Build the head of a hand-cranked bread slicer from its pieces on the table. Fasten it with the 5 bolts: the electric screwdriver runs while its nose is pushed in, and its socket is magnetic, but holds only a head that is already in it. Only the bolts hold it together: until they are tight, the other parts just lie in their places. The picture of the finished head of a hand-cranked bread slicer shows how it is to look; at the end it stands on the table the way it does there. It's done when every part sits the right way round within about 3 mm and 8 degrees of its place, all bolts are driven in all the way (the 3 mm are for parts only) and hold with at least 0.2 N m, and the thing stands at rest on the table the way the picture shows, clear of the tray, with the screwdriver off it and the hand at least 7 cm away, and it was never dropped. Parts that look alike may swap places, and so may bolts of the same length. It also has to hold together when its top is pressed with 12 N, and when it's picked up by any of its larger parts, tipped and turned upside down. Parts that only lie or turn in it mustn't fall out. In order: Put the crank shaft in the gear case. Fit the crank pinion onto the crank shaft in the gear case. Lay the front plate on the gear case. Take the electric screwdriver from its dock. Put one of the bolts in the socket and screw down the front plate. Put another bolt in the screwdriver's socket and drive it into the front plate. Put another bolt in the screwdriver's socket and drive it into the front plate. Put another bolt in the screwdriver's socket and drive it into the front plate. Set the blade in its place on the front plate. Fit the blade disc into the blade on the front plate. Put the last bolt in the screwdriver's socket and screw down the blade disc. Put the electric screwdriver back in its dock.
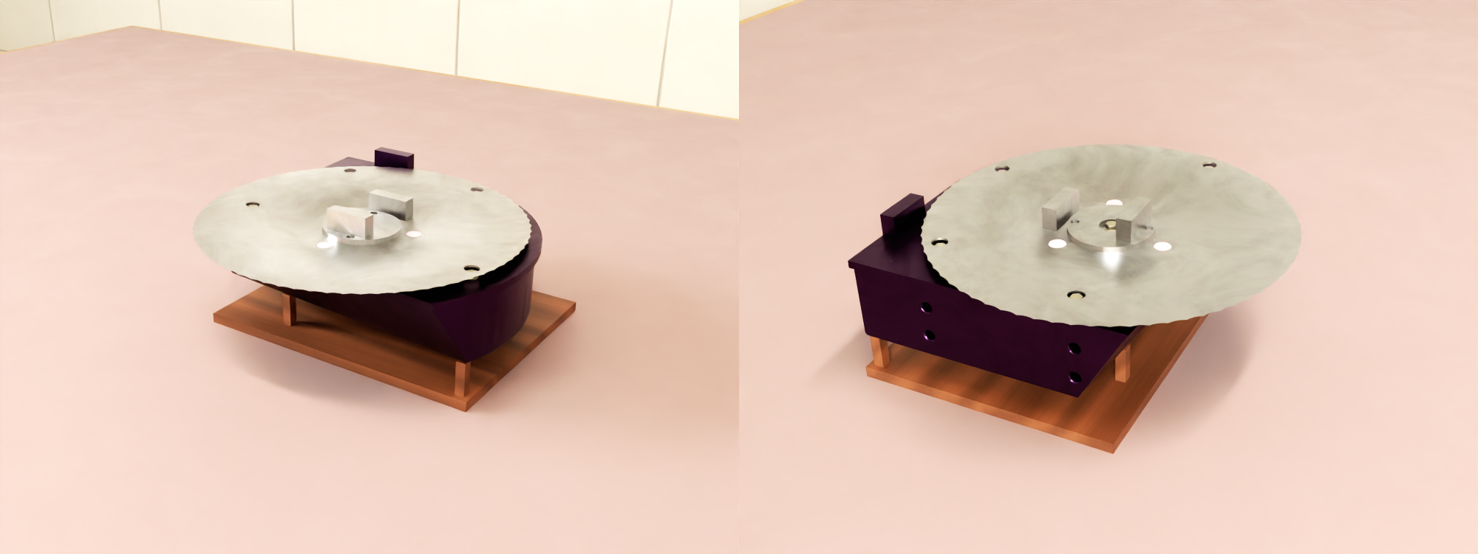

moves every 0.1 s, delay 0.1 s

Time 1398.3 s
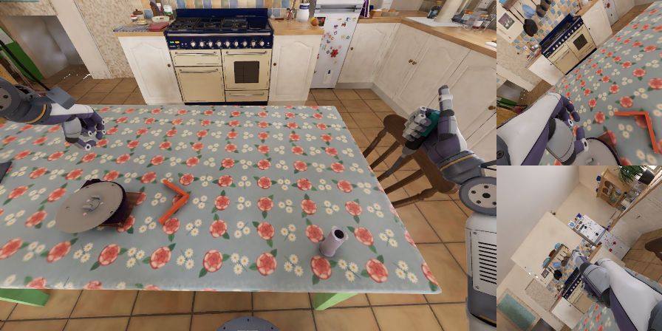C547 R589561350420486559560485578000t567594580i522538567m505536564r489533561l473533563e606623237 L402581345500600500501500400004t517467606i518439608m506457574r490460566l479461559e362564255

R478502475499486499500
R475502473499484500500
R474504473500483500500m500503494
R473504473500483500500
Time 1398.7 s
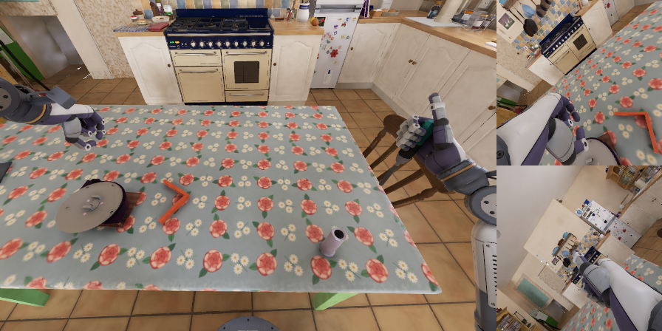C547 R580562340411487543545486588000t567594580i522538567m505536564r489533561l473533563e606623232 L402581345500600500501500400004t517467606i518439608m506457574r490460566l479461559e362564255

R473504472499483500500
R472504471499482499500
R471505472500482499500l500501497
R471505472500483499500
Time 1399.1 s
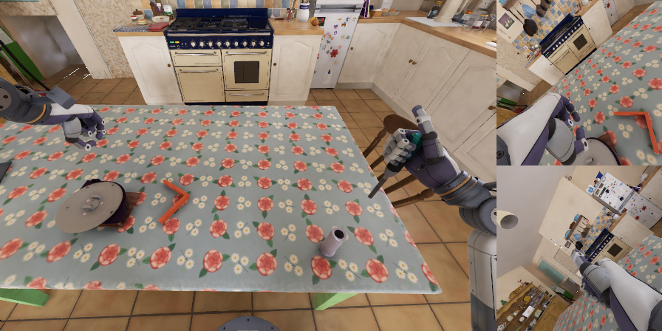C547 R569564327403486520522487597000t567594580i522538567m505536564r489533561l473533563e603624228 L402581345500600500501500400004t517467606i518439608m506457574r490460566l479461559e362564255

R472505473499483499500
R472504473499483500500
R472504473500483500500
R473506474500483499500
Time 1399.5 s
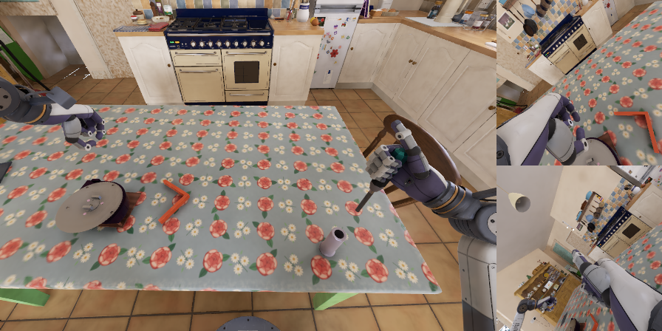C547 R557566315401486497498487599000t567594580i522538567m505536563r489533561l473533563e600626226 L402581345500600500501500400004t517467606i518439608m506457574r490460566l479461559e362564255

R476509476499485499500
R482512482499489499500
R491514490500494499500
R498512497
